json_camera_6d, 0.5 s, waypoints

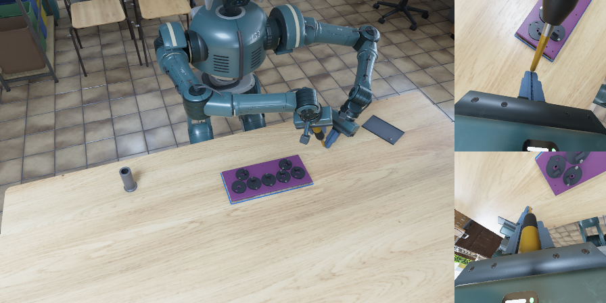R 299 -71 1114, 39 32 86, -92 7 38, 30. L 373 -27 1257, -41 79 45, -61 -61 50, 2. Base. Camera 1031, 1 -64 -77
{"right": {"position": [0.299, -0.071, 1.114], "rotation": [-0.060, 0.944, -0.324, -0.921, 0.074, 0.383], "gripper": 0.030}, "left": {"position": [0.373, -0.027, 1.257], "rotation": [-0.674, 0.073, -0.735, -0.614, -0.608, 0.503], "gripper": 0.002}, "base": [0.000, 0.000, 0.000]}

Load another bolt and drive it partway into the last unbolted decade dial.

{"right": {"position": [0.299, -0.072, 1.115], "rotation": [-0.474, 0.874, -0.112, -0.789, -0.364, 0.496], "gripper": 0.000}, "left": {"position": [0.372, -0.027, 1.255], "rotation": [-0.672, 0.067, -0.737, -0.613, -0.608, 0.505], "gripper": 0.000}, "base": [0.000, 0.000, 0.000]}
